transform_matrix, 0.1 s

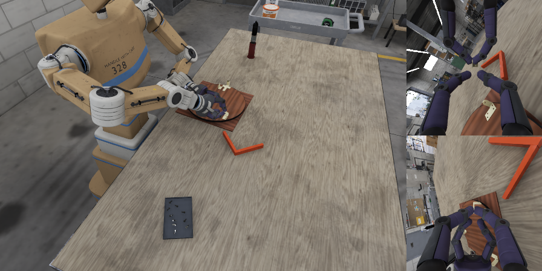R 539 -11 128, 46 64 -61, -30 -54 -79, 0, tips 0 -7 145, 0 5 146. L 510 20 116, 93 -36 -11, -30 -54 -79, 10, tips 0 14 146, 0 -13 146. Base. Camera 760 -808 824, -25 65 -71, 93 37 1
right matrix: 0.834 -0.298 0.464 0.539 -0.548 -0.540 0.639 -0.011 0.060 -0.787 -0.614 0.128; gripper: 0.000; thumb: 0.000 -0.007 0.145; index: 0.000 0.005 0.146
left matrix: -0.226 -0.298 0.927 0.510 -0.764 -0.536 -0.359 0.020 0.604 -0.790 -0.106 0.116; gripper: 0.010; thumb: 0.000 0.014 0.146; index: 0.000 -0.013 0.146
base: 0.000 0.000 0.000

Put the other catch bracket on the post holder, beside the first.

right matrix: 0.834 -0.297 0.464 0.540 -0.548 -0.541 0.638 -0.011 0.061 -0.787 -0.614 0.128; thumb: 0.000 0.002 0.141; index: 0.000 -0.010 0.139
left matrix: -0.231 -0.277 0.933 0.518 -0.777 -0.524 -0.349 0.017 0.585 -0.805 -0.094 0.118
